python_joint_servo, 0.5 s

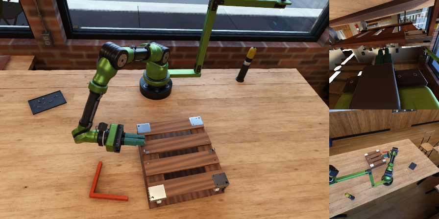R joints 39 59 -3 89 12 136 -24, 388 -94 100, 15 99 -3, -99 15 0, 6. Camera 837 -120 778, -66 14 -74, 12 99 8
arm.servo_j([0.680, 1.026, -0.054, 1.548, 0.204, 2.365, -0.413])
arm.gripper.move(0.006)

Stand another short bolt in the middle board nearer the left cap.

arm.servo_j([0.680, 1.041, -0.055, 1.541, 0.207, 2.359, -0.416])
arm.gripper.move(0.000)
